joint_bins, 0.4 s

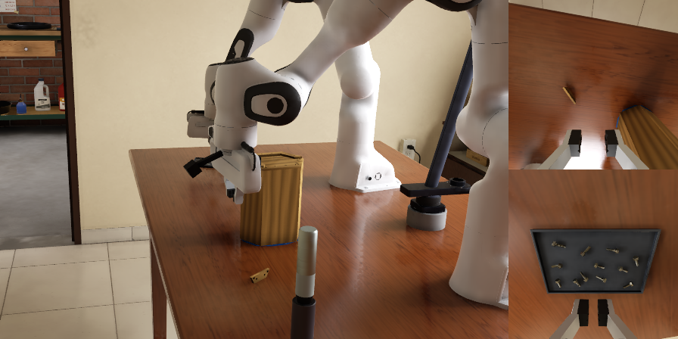R joints -28 21 -8 141 9 18 64, 430 -653 51, 0 0 -100, 95 -32 0, 10. L joints -1 12 22 130 -7 39 34, 560 170 173, -1 -1 -100, 15 -99 0, 26. Camera 859 1436 626, -25 -92 -29, -97 25 3

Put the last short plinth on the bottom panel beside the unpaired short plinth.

128 128 128 128 128 128 128 31 140 161 106 125 114 98 207 82
